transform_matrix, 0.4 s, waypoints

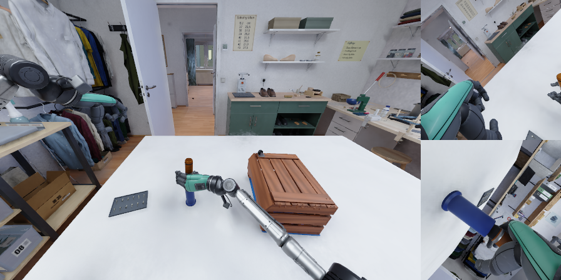R 616 99 885, 89 43 -14, -45 89 -12, 29, tips 25 18 127, 21 57 117, 4 67 117, -13 81 121, -27 91 108. L 568 307 1138, 17 -5 -98, -95 25 -18, 25, tips 16 -19 107, 16 -75 108, 7 -44 74, -10 -40 66, -21 -39 60. Base. Head 0 23. Camera 145 1 1330, 87 0 -49, 0 -100 0
right matrix: -0.076 -0.445 0.892 0.616 -0.172 0.887 0.428 0.099 -0.982 -0.121 -0.144 0.885; gripper: 0.029; thumb: 0.025 0.018 0.127; index: 0.021 0.057 0.117; middle: 0.004 0.067 0.117; ring: -0.013 0.081 0.121; little: -0.027 0.091 0.108
left matrix: -0.253 -0.952 0.172 0.568 -0.967 0.249 -0.046 0.307 0.001 -0.178 -0.984 1.138; gripper: 0.025; thumb: 0.016 -0.019 0.107; index: 0.016 -0.075 0.108; middle: 0.007 -0.044 0.074; ring: -0.010 -0.040 0.066; little: -0.021 -0.039 0.060
base: 0.000 0.000 0.000
head: 0.000 0.400

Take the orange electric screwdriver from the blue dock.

right matrix: -0.075 -0.445 0.892 0.617 -0.174 0.887 0.428 0.097 -0.982 -0.123 -0.144 0.885; gripper: 0.000; thumb: 0.034 0.062 0.105; index: 0.021 0.042 0.063; middle: 0.005 0.040 0.064; ring: -0.009 0.037 0.060; little: -0.022 0.036 0.058
left middle: 0.007 -0.044 0.073
base: 0.000 0.000 0.001
